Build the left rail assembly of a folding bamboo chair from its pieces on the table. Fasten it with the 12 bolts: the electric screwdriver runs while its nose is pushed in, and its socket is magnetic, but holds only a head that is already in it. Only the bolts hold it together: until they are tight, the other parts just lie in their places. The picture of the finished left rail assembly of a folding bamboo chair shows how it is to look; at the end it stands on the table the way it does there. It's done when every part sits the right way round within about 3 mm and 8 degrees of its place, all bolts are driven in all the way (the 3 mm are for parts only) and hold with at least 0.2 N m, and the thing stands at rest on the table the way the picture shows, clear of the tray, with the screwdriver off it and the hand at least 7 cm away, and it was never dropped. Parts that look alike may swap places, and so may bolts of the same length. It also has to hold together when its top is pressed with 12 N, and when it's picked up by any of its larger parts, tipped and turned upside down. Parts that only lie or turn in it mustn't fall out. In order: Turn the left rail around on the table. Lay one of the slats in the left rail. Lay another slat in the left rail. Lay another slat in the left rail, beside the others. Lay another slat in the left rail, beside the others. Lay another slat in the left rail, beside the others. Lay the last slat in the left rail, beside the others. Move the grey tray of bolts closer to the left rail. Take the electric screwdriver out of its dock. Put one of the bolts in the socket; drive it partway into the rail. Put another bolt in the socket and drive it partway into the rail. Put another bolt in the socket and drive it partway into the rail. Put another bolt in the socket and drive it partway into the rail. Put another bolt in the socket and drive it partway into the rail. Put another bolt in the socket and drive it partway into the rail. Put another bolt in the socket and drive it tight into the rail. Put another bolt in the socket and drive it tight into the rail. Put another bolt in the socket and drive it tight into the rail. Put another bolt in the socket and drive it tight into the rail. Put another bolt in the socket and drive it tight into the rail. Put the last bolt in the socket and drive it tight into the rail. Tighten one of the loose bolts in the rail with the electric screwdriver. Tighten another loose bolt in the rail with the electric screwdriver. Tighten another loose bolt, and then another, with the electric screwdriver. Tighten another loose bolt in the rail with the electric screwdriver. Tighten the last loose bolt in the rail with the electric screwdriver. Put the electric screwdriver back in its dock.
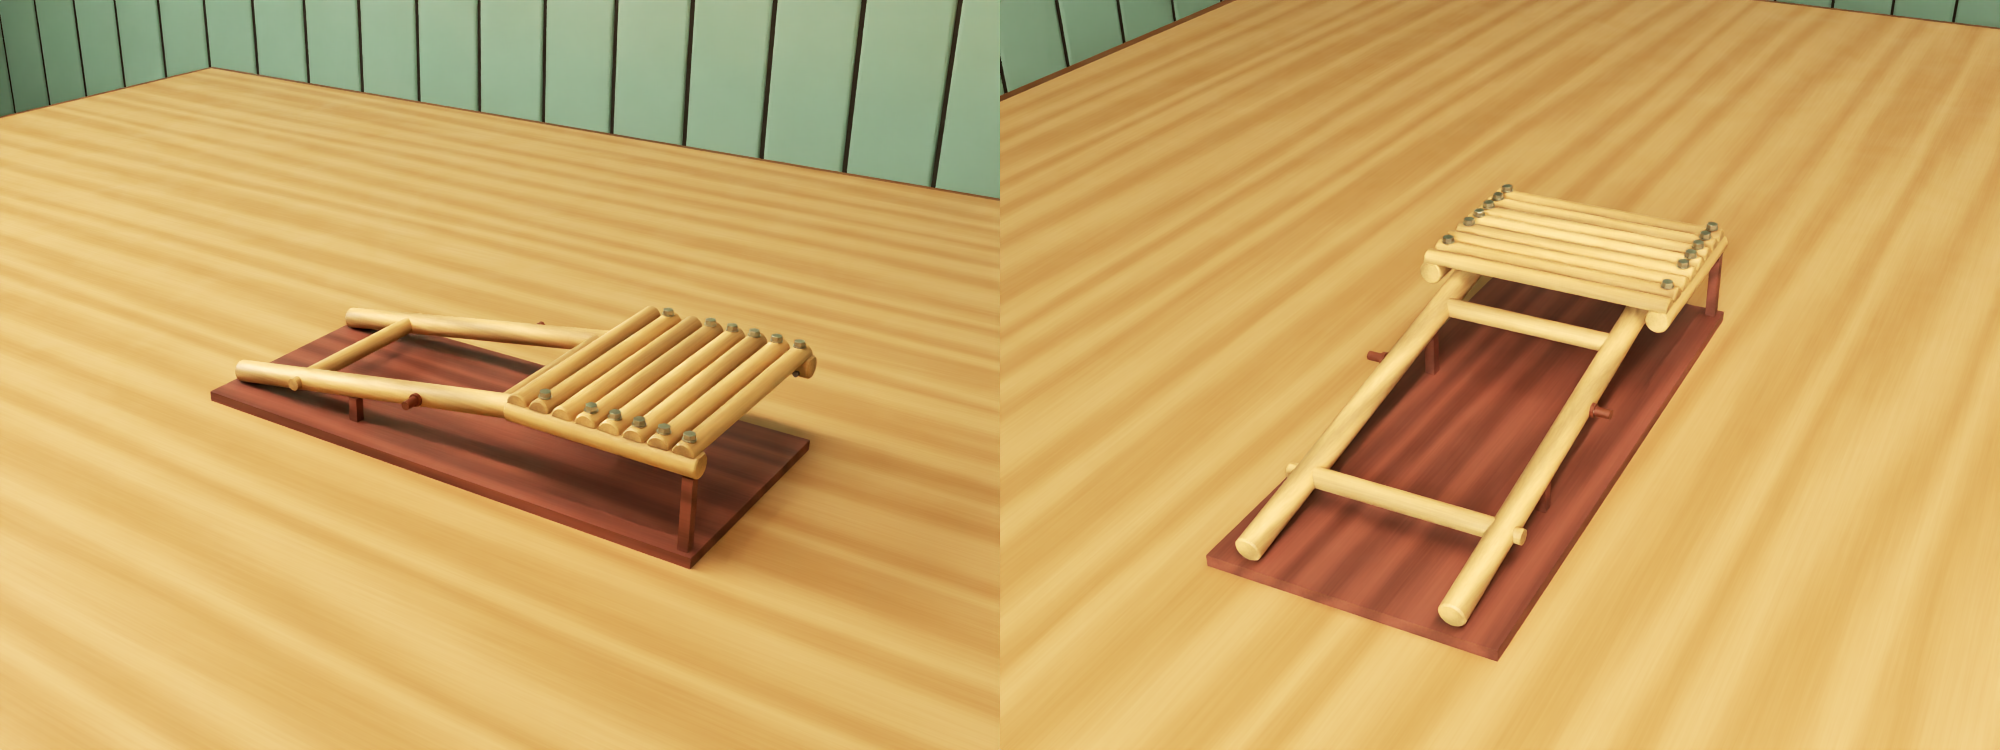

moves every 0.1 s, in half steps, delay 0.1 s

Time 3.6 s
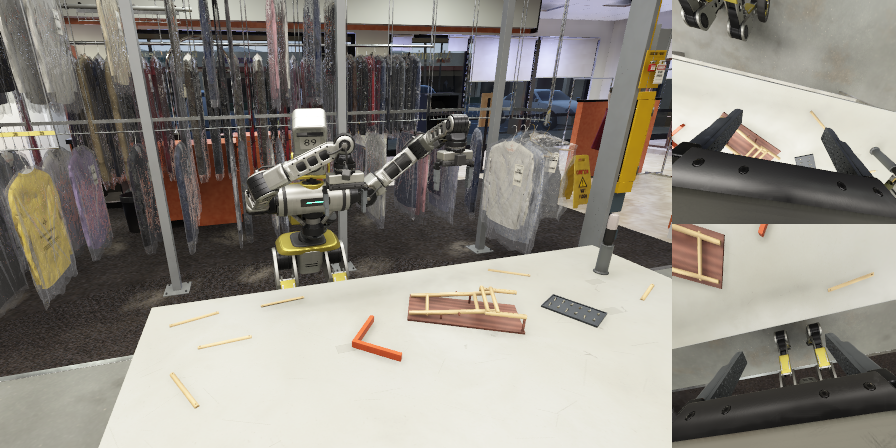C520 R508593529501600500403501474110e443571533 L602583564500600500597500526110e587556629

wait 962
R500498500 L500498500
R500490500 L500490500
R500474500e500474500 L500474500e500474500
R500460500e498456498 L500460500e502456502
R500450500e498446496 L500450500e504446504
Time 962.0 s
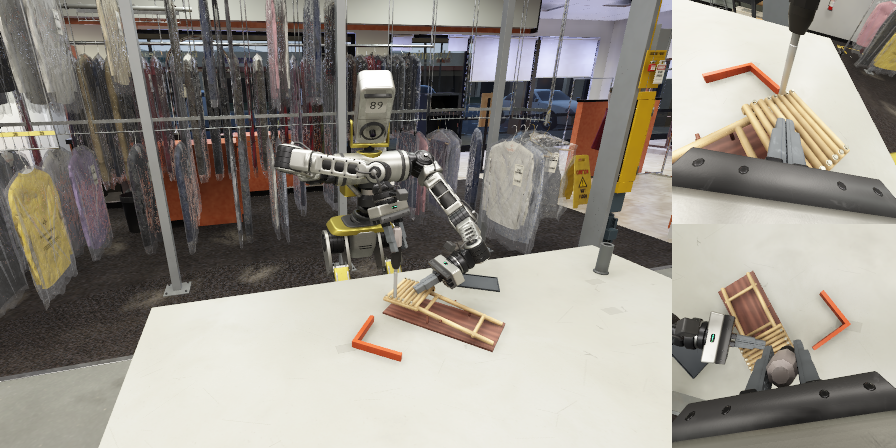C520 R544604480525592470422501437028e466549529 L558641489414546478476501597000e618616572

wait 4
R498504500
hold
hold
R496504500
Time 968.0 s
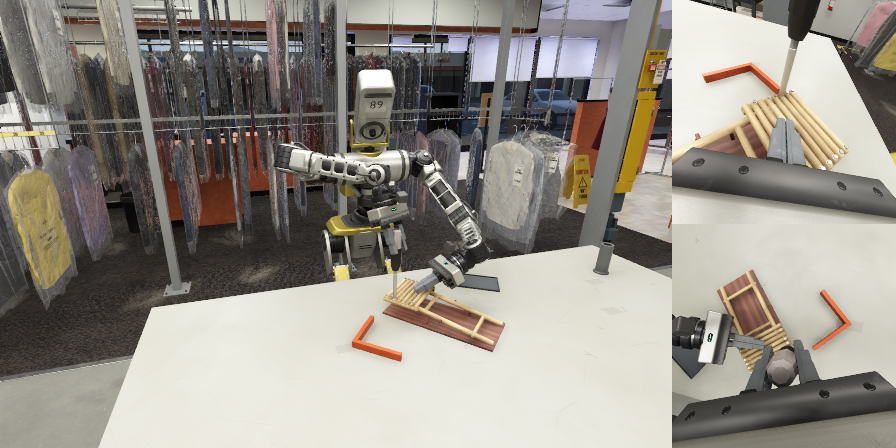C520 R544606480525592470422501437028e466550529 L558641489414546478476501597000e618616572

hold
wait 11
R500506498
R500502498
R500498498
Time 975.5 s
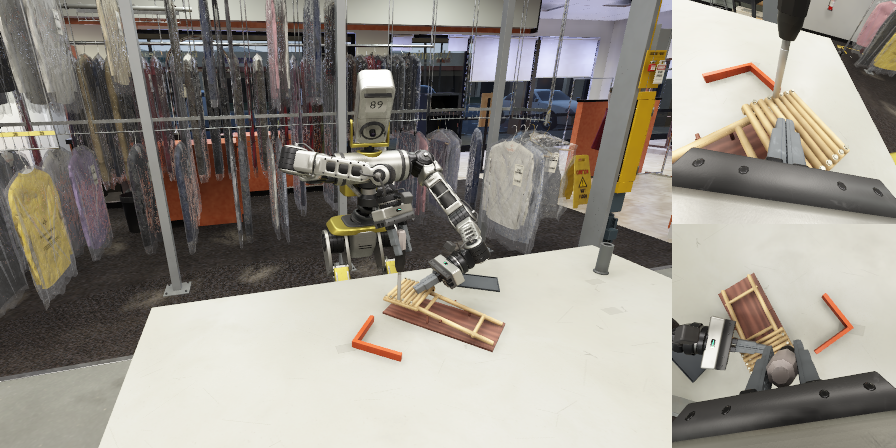C520 R546606478525592470422501437028e469550528 L558641489414546478476501597000e618616572

hold
hold
hold
hold
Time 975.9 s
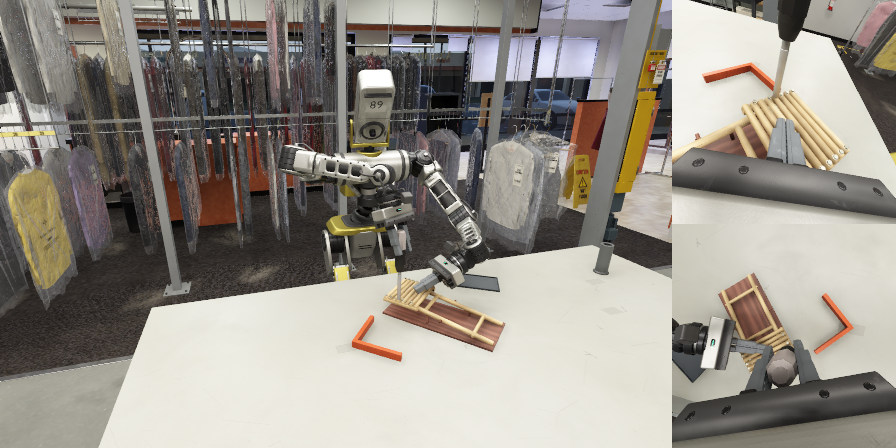C520 R546606478525592469422500437028e469550528 L558641489414546478476501597000e618616572

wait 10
R500506498
R500502498
R500494498
R500488496
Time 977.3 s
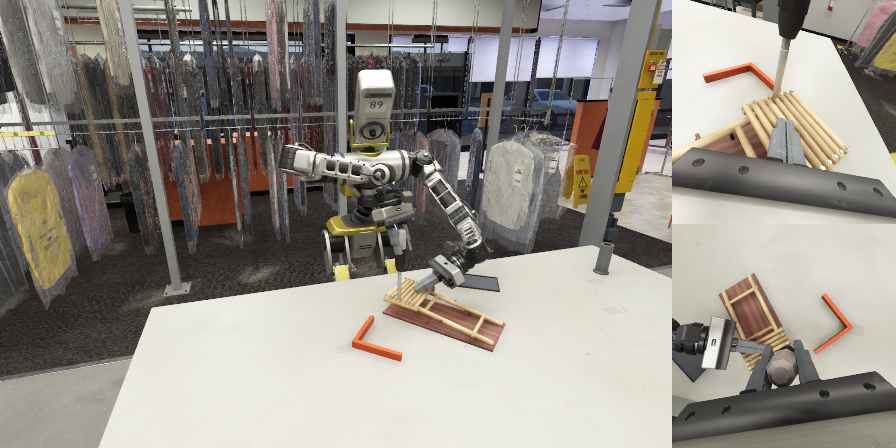C520 R546605478525592470422500437028e469550528 L558641489414546478476501597000e618616572

R508484494
R514486490
R512498492
R506504494e510496500
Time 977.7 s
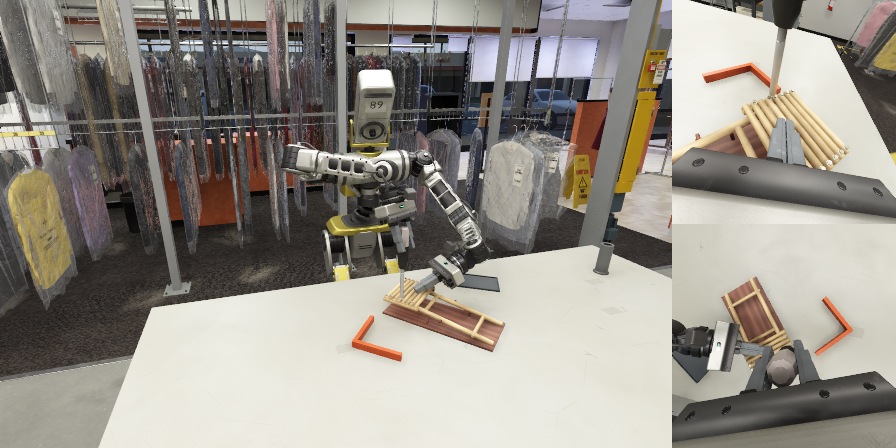C520 R549603476525592470422500437028e472550528 L558641489414546478476501597000e618616572

R504506498 L500512504
R502506498
hold
R498504500
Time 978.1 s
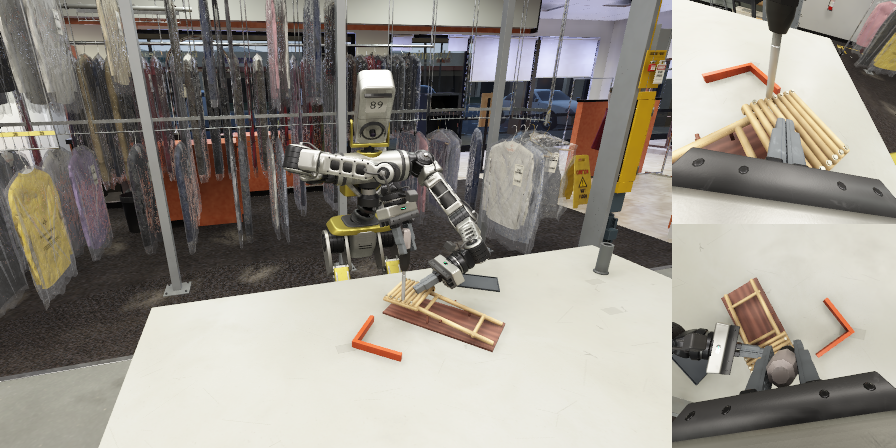C520 R549604476525592470422501437028e473550528 L558641489414546478476501597000e618616572

hold
R500504500
hold
hold
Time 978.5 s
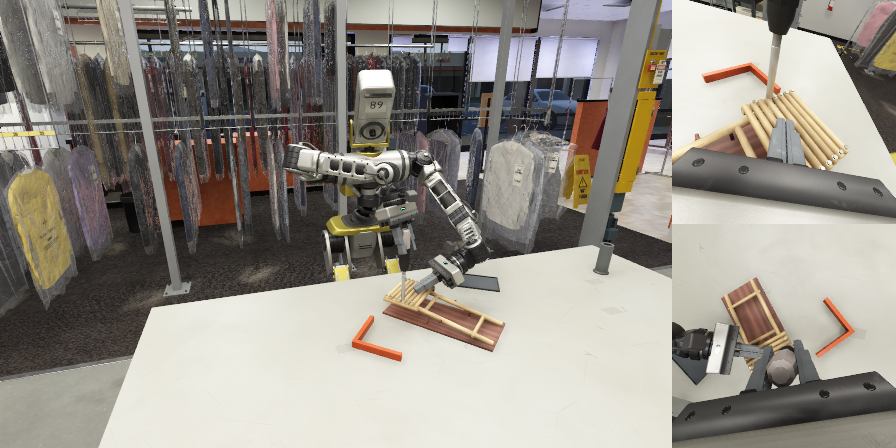C520 R549605476525592470422501437028e472550528 L558641489414546478476501597000e618616572

hold
hold
hold
hold
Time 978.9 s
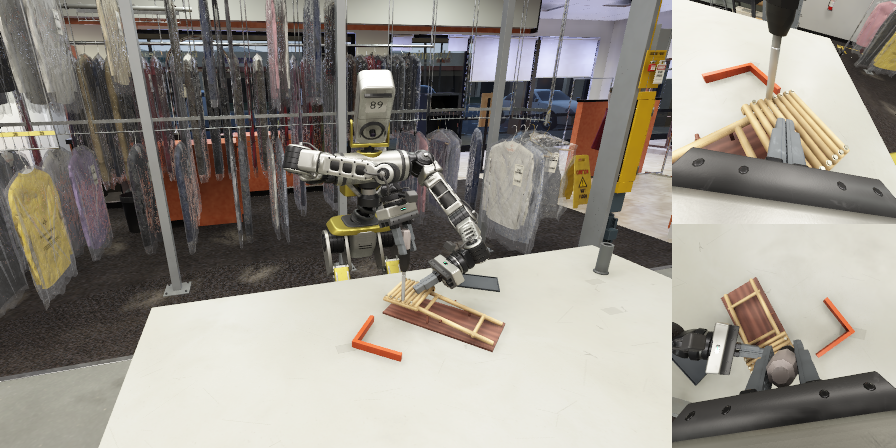C520 R549605476525592469422500437028e472550528 L558641489414546478476501597000e618616572

hold
R498502500
R498504500
R500506498
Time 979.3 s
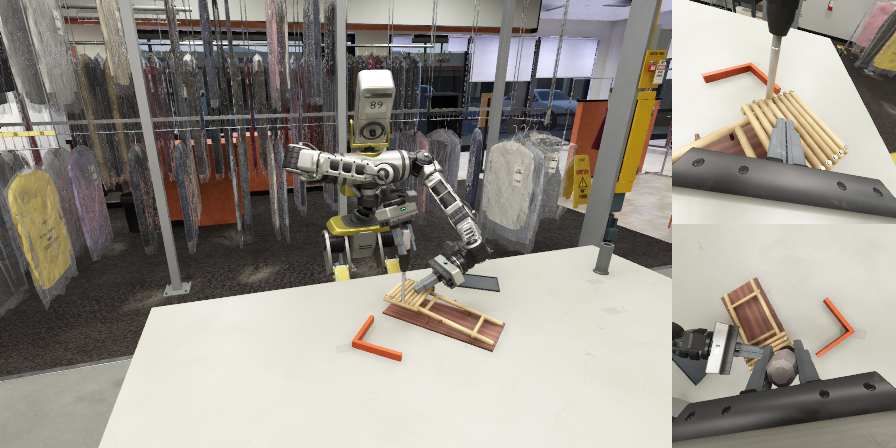C520 R549605476525592469422501437028e472550528 L558641489414546478476501597000e618616572

R500508498
R500510500
R500510500
R500510498
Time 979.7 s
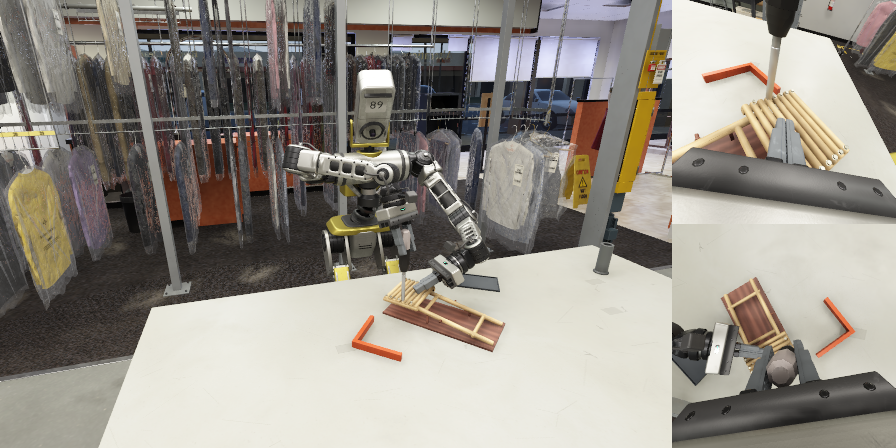C520 R549605476525592469422501437028e472550528 L558641489414546478476501597000e618616572

hold
hold
hold
R500510498
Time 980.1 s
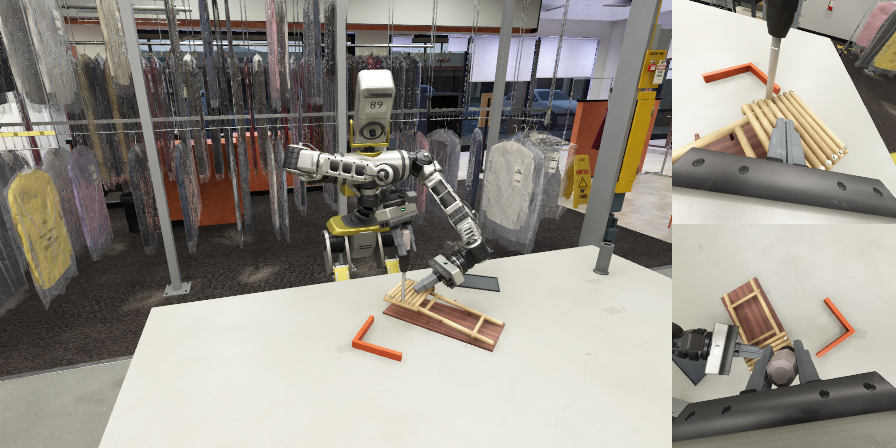C520 R549605476525592470422501437028e472550528 L558641489414546478476501597000e618616572

hold
hold
R500510498
hold
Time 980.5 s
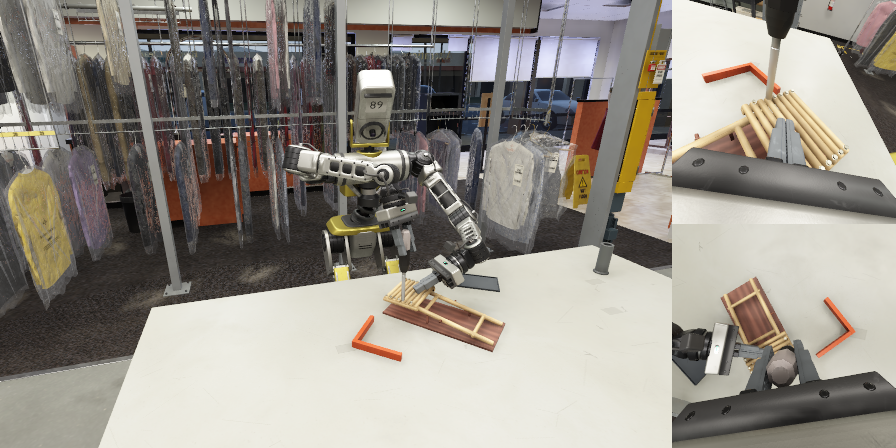C520 R549605476525592470422501437028e472550528 L558641489414546478476501597000e618616572

hold
R500510498
hold
hold
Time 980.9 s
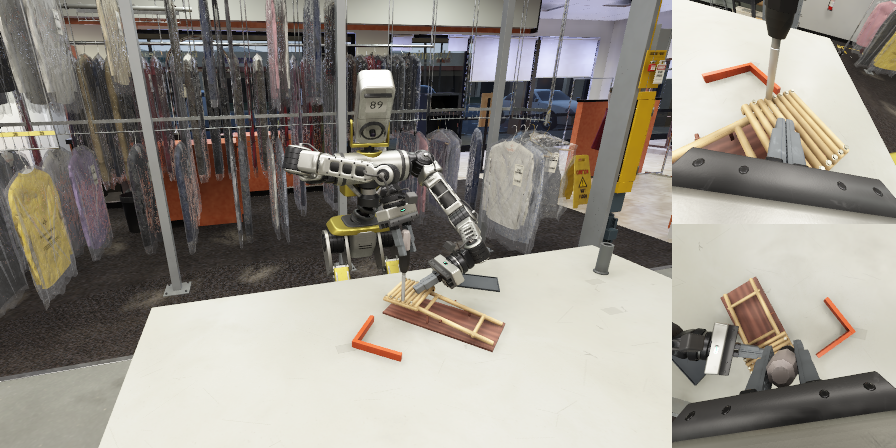C520 R549605476525592470422501437028e472550528 L558641489414546478476501597000e618616572

R500510500
hold
R500510498
hold
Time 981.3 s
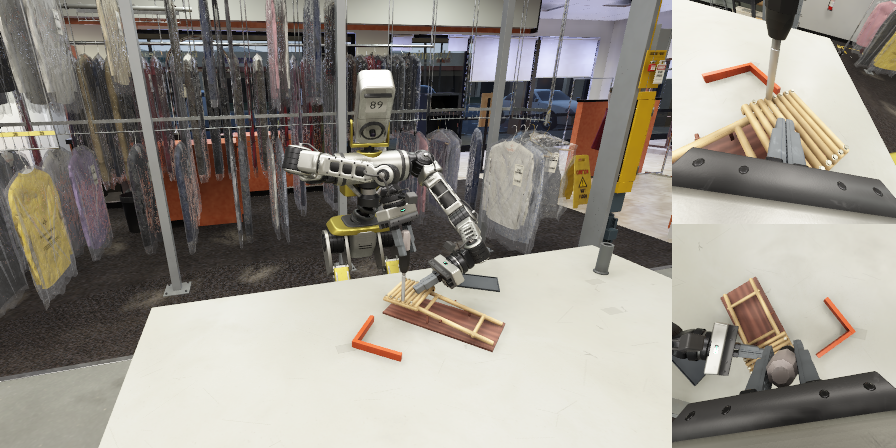C520 R549606476525592470422501437028e472550528 L558641489414546478476501597000e618616572

hold
hold
R500512500
hold
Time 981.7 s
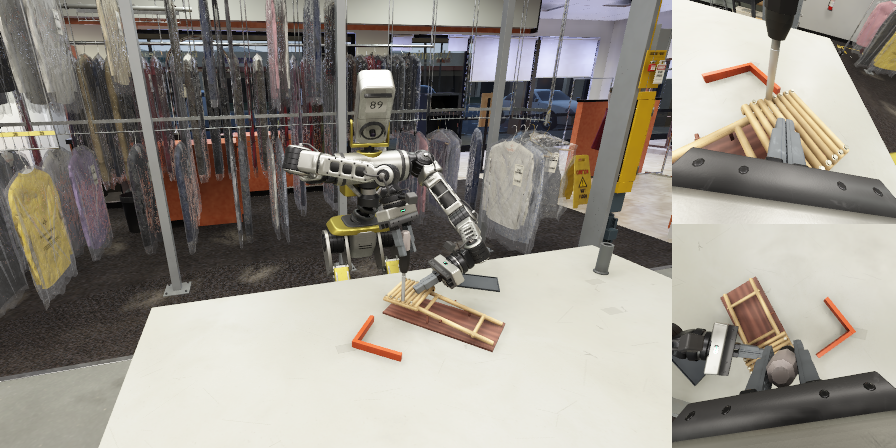C520 R549606476525592470422501437028e472550528 L558641489414546478476501597000e618616572

hold
R500510498
hold
hold
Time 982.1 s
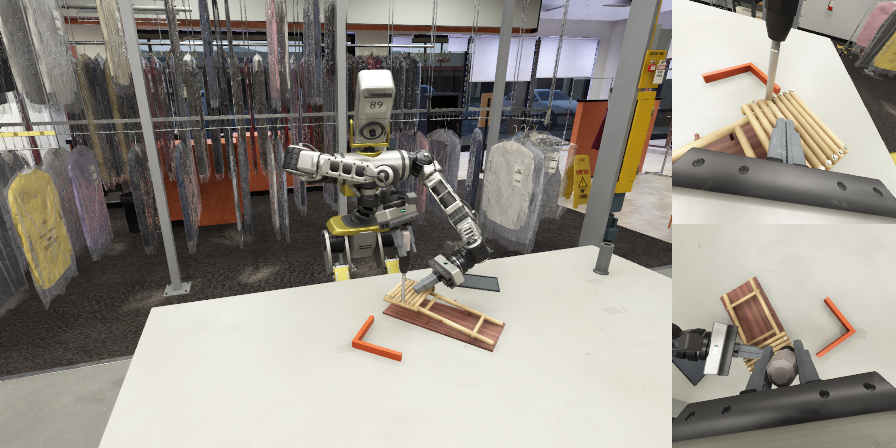C520 R549606476525592470422501437028e472551528 L558641489414546478476501597000e618616572

hold
hold
hold
R500510498
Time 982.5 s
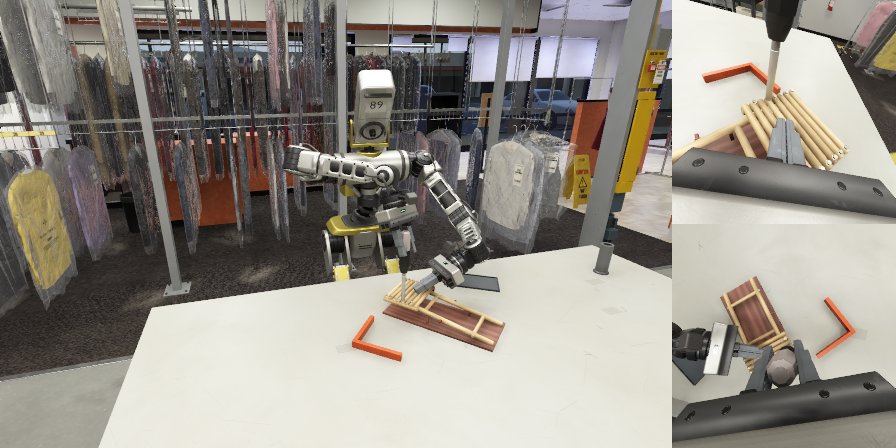C520 R549606476525592470423500436028e472551528 L558641489414546478476501597000e618616572

hold
hold
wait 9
R500506498
R500500498
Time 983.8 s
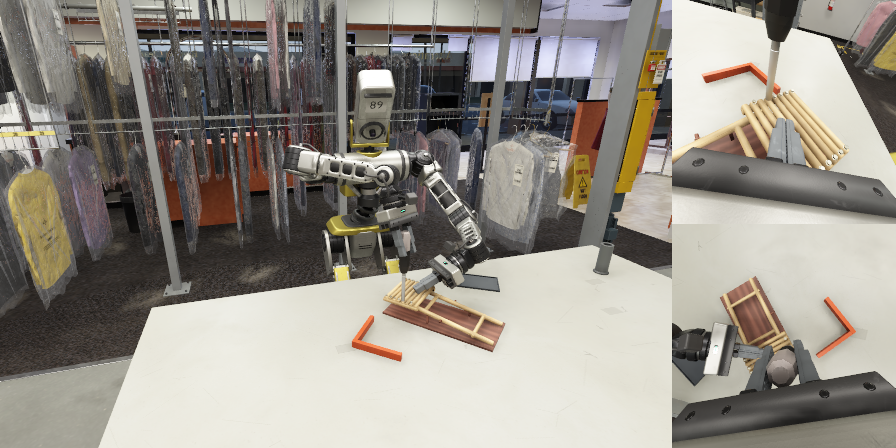C520 R549606476525592470422501437028e472551528 L558641489414546478476501597000e618616572

R502492498
R504488496
R510484492
R518484488
